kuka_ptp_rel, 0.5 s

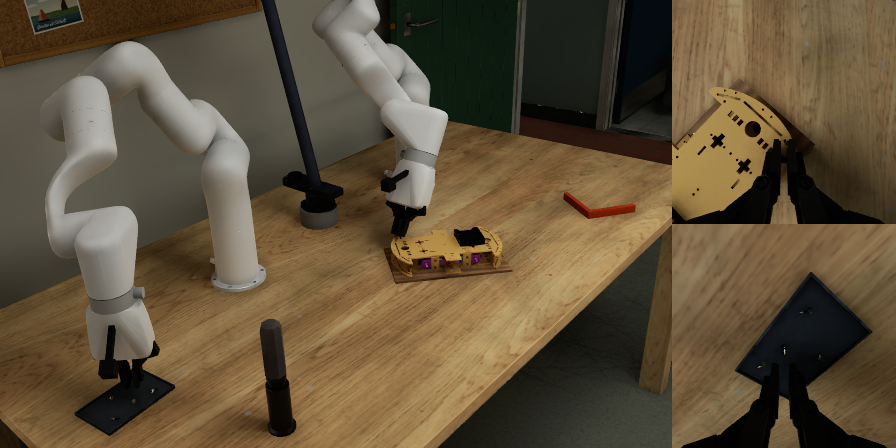R joints 44 -34 -109 132 -46 48 13, 240 -721 55, -2 2 -100, -71 -71 0, 10. L joints 146 40 -93 150 95 52 72, 287 -15 78, 1 -49 -87, -100 -1 -1, 6. Camera 1227 -1187 815, -63 64 -44, 73 68 -6

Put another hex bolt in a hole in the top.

L: PTP_REL {A1 -0.57, A2 -0.03, A3 0.94, A4 -0.06, A5 0.69, A6 -0.23, A7 -0.42}
L: GRIP(0.0)
